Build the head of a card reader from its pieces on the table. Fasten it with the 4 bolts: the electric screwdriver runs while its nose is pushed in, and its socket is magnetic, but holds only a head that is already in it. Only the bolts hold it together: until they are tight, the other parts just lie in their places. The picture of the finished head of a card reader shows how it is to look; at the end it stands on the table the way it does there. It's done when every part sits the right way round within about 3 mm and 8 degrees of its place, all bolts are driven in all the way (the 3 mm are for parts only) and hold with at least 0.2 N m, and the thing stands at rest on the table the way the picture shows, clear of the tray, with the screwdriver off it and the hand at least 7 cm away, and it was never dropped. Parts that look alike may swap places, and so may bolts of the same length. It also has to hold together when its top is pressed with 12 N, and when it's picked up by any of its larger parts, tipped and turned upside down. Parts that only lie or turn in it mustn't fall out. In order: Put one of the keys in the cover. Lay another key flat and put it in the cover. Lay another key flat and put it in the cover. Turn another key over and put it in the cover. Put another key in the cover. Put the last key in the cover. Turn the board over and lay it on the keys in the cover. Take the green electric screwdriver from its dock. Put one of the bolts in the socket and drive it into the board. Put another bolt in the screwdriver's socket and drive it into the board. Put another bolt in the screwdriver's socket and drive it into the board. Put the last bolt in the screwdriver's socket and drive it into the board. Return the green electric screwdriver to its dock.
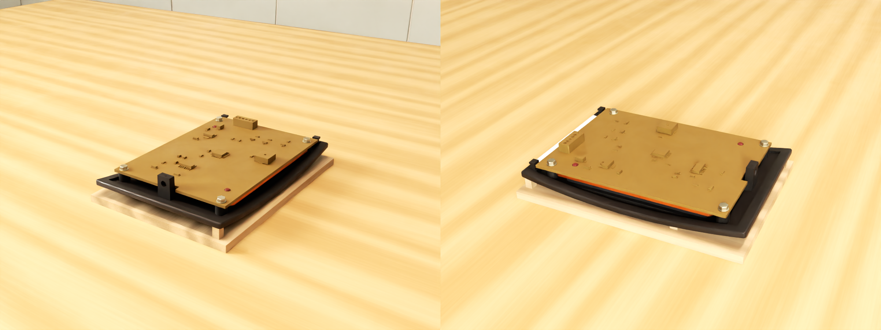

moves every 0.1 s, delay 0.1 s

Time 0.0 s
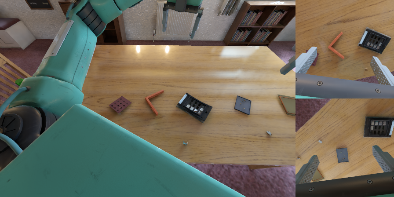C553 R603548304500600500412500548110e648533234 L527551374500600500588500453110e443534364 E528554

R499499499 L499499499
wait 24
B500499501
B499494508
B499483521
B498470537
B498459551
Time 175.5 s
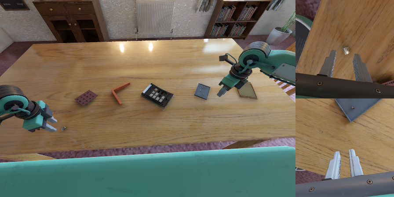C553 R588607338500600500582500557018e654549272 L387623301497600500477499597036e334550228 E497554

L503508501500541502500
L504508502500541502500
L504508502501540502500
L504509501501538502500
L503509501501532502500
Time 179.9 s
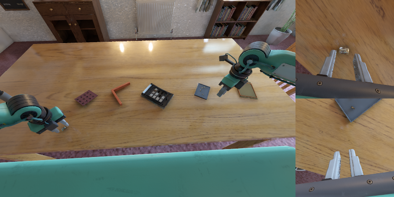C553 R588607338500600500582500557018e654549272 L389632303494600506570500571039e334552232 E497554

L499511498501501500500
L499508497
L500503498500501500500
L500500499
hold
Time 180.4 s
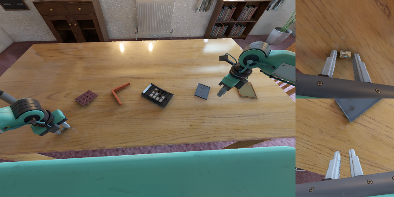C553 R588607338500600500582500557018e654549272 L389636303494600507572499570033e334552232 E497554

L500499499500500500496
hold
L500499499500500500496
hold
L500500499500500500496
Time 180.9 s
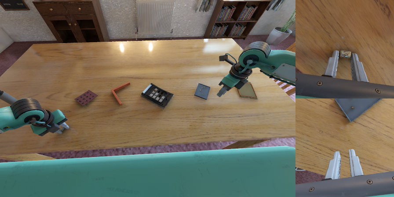C553 R588607338500600500582500557018e654549272 L389636302494600507572499570025e334552232 E497554

hold
L500499499500500500496
hold
L500500500500500500496
hold
L500499499501500500505
hold
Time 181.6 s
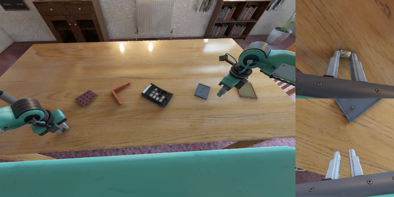C553 R588607338500600500582500557018e654549272 L389636303494600507572499570021e334552232 E497554

L500500499
hold
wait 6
L500497500
L500494501
L502489501499498499500
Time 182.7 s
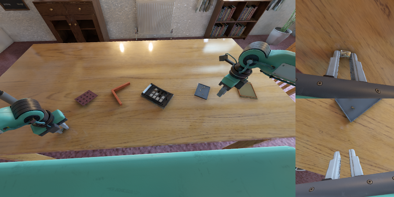C553 R588607338500600500582500557018e654549272 L389636303494600507572499570021e334552232 E497554

L507484501497496497500
L514481504494492494500
L522481508491488490500
L531485512489482484500
L538489514487478479500
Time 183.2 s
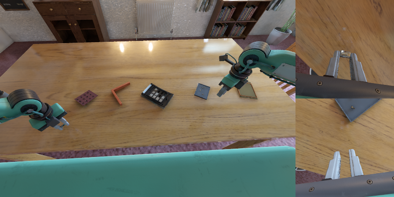C553 R588607338500600500582500557018e654549272 L396628306506600497561499579021e334554239 E497554

L542492516487476476500
L544493518489475475500
L545495520492475474500
L545498521494475473500
L544501522496475472500
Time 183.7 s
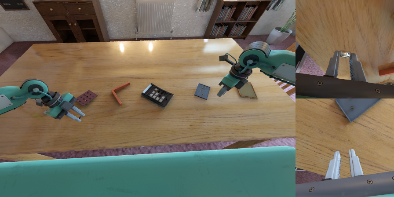C553 R588607338500600500582500557018e654549272 L418624315551585490520499598021e336558248 E497554

L541504522499475473500e502509505
L534509520501478476500
L526513516502482481500
L517515510502487487500
L509514504502492493500
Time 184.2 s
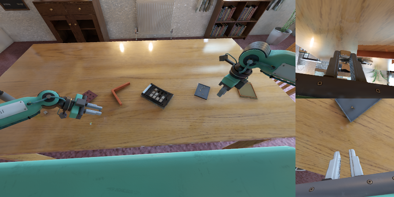C553 R588607338500600500582500557018e654549272 L436628325580559512484501599021e337563251 E497554

L504512501
L501508499501499499500
hold
hold
hold
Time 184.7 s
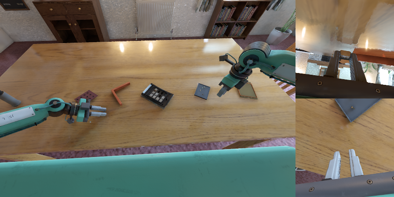C553 R588607338500600500582500557018e654549272 L438633327583553519477500597021e337566251 E497554

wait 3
L500500499
L500502499
L500503500
L500504500
L500504500
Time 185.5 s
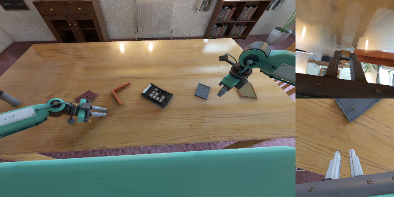C553 R588607338500600500582500557018e654549272 L438634327583553519477500597021e337567251 E497554

L500504499
L500499499
hold
hold
hold
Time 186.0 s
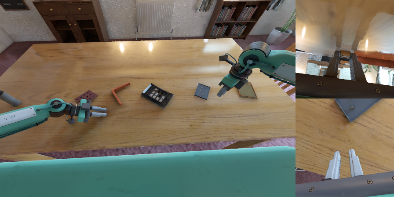C553 R588607338500600500582500557018e654549272 L438635327583553519477500597021e337567251 E497554

hold
hold
L500499499500500500515
L500499499500500500513
hold
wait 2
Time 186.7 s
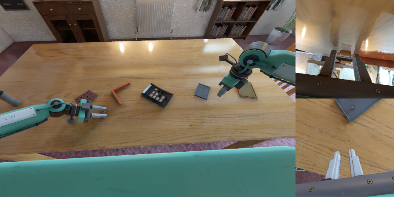C553 R588607338500600500582500557018e654549272 L438635327583553519477500597034e337567251 E497554

hold
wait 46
L500499499500500502500
L501499499499500506500
L501499499497500512500
L501499499496500518500
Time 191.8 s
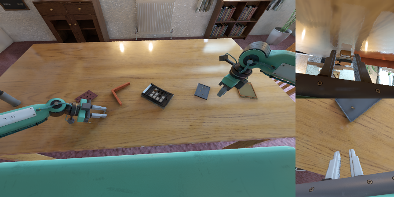C553 R588607338500600500582500557018e654549272 L438635327579558518477500597034e338566253 E497554

L500499500495500523500
L499499500495500526500
L499500500494500528500
L499500500494499528500
L499501500494500528500
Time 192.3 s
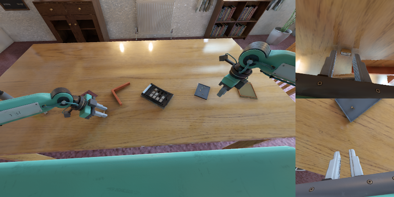C553 R588607338500600500582500557018e654549272 L438635327547588511478500598034e342563268 E497554

L499502500494500528500e524496551
L499502499494500527500
L499502499494500526500
L500504498495501520500
L500503499497501514500
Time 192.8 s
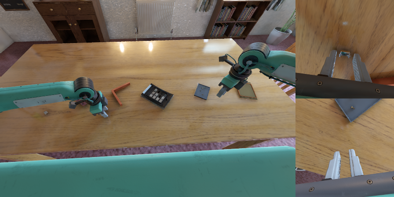C553 R588608338500600500582500557018e653549272 L437637327501600501478499597034e354562292 E497554

L499501498498500507500
L499500498499500503496
hold
hold
L500499500500500499496
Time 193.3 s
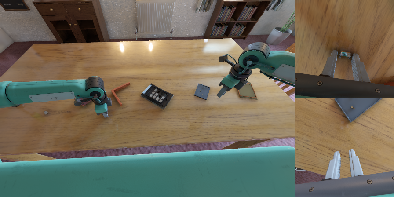C553 R588608338500600500582500557018e654549272 L437637326491600498478500598030e357562295 E497554

hold
L500500499500500500496
hold
L500500499500500500496
hold
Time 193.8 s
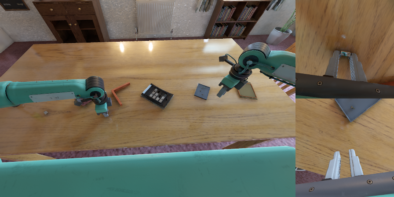C553 R588608338500600500582500557018e654549272 L438637327492600498478500598021e357562295 E497554

L499499499500500500496
hold
L500499499500500500505
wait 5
L499499499
L499497499501500499500
L500495499501500497500
L500493500502500493500
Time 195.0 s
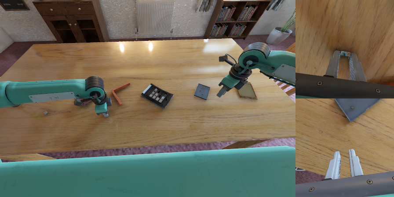C553 R588608338500600500582500557018e654549272 L438637326493600499478500598021e356562294 E497554

L500493499502500489500
L500493498504500482500
L500494498505500476500
L500495499506500472500
L500497499507500470500
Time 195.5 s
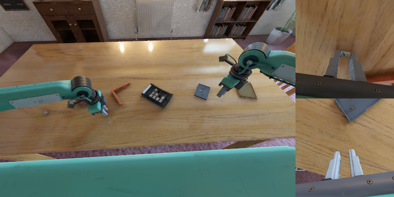C553 R588608338500600500582500557018e654549272 L438634326522597505478500598021e345563276 E497554

L501498499507499470500
L501498499507499470500
L500499500507500471500
L499499501506500472500
L498500501505499477500
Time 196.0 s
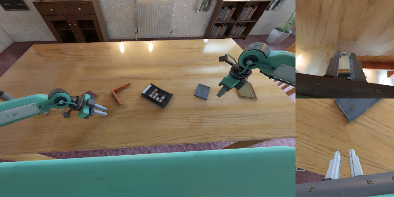C553 R588608338500600500582500557018e654549272 L438633326568571515478500598021e338564255 E497554

L498500501504499483500
L499500500503499489500
L501500499502500494500
L501500499
L500500499501500499500
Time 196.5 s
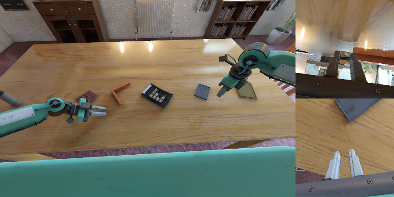C553 R588608338500600500582500557018e654549272 L438633327582553520477500597021e337567251 E497554

hold
hold
L501499499
hold
L500500499
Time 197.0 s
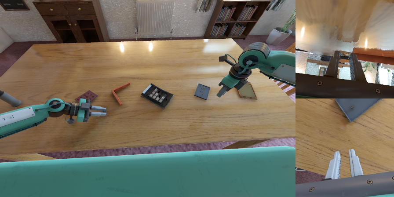C553 R588608338500600500582500557018e654549272 L438633327583552520477499597021e337567251 E497554

L500502499
L500503499
L500503499
L500503499
L500504498
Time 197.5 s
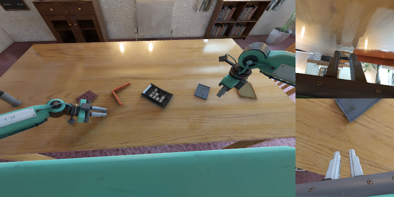C553 R588608338500600500582500557018e654549272 L438635327583553520477499597021e337568251 E497554

L500504498
L500499499
hold
hold
hold
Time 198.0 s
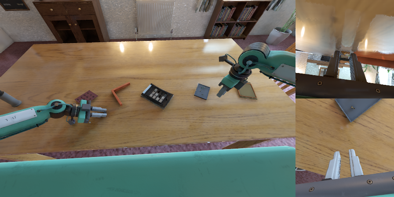C553 R588608338500600500582500557018e654549272 L438636327583553520477499597021e337568251 E497554

hold
hold
L500499499500500500515
L500499499500500500513
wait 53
L500499499500500501500
L500498499499500503500
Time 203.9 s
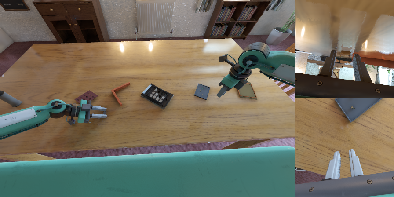C553 R588608338500600500582500557018e654549272 L438636327583553520477500597034e337568251 E497554

L500495499498501506500
L499492499498503510500
L499491499498507514500
L500491500498512518500
L499493500499518520503
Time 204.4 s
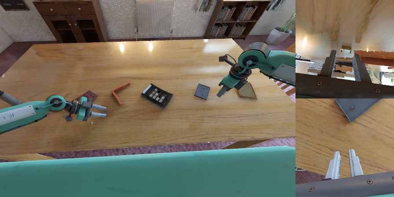C553 R588608338500600500582500557018e654549272 L438633326574567512484499599034e338565256 E497554

L499496500500525520500
L498498500501530518497
L499498499503533517500e516498542
L499498498506534517496
L499498498508535516500
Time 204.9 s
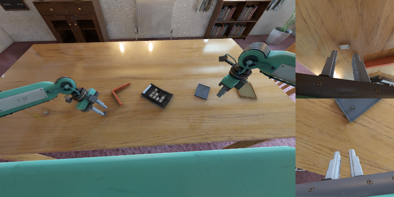C553 R588607338500600500582500557018e654549272 L437631327545588485534499594029e345563276 E497554

L499499498509535515500
L499500498511535513500
L499500498512534512500
L498500499513533510500e510493516
L499500499513530508497
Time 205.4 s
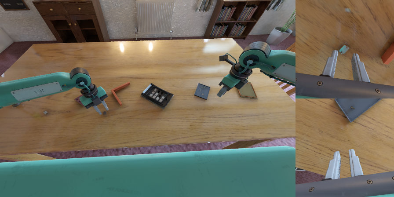C553 R588607338500600500582500557018e654549272 L436631326511598486584499555029e351561288 E497554

L499500499511524506500
L500501499508517504500
L500501500505511502500
L500501499503506501500
L499500499501502500500
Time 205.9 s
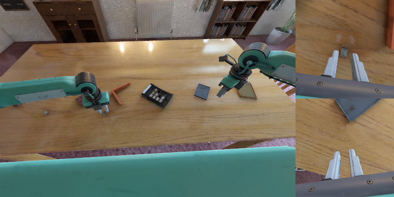C553 R588608338500600500582500557018e654549272 L436632326500600499597500524026e352561289 E497554

hold
hold
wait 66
L500500499
L500502499500500500503
L499505498
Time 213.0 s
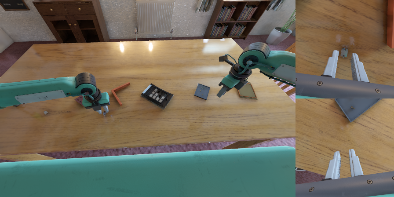C553 R588608338500600500582500557018e654549272 L436632326500600500597500522026e352561289 E497554

L499507498501500500495
L499508498
L499507498
L499506499
L500504499
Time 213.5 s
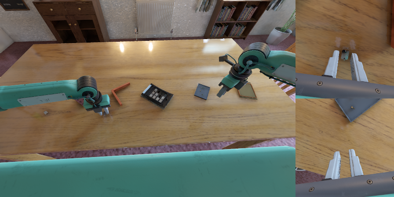C553 R588608338500600500582500557018e654549272 L436636326500600500597500522024e352563288 E497554

hold
hold
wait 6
L499499499500500500495
hold
L500500499500500500495
